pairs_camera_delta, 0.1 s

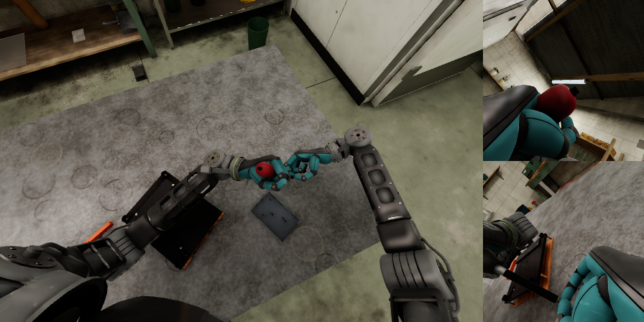R 160 59 629, -53 85 -8, -75 -42 52, 0, tips 18 41 105, 19 54 107, 6 45 63, -10 44 56. L 99 71 449, 53 70 -49, -65 70 29, 0, tips 35 -64 103, 20 -39 67, 6 -38 67, -10 -35 61. Base. Camera 736, 0 -36 -93

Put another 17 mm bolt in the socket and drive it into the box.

R: position x=-1 y=-2 z=-1 thumb thumb_x=+0 thumb_y=+4 thumb_z=-2 index index_x=+1 index_y=-4 index_z=-2 middle middle_x=+0 middle_y=+0 middle_z=+0 ring ring_x=+0 ring_y=+0 ring_z=+0 | L: position x=+0 y=+0 z=+0 rotation rx=+0.3 ry=-0.1 rz=+0.0 thumb thumb_x=-1 thumb_y=-1 thumb_z=-1 index index_x=+2 index_y=-8 index_z=-10 middle middle_x=+1 middle_y=-6 middle_z=-8 ring ring_x=-1 ring_y=-7 ring_z=-6 | base forward=+0 left=+0 turn_left=+0.0
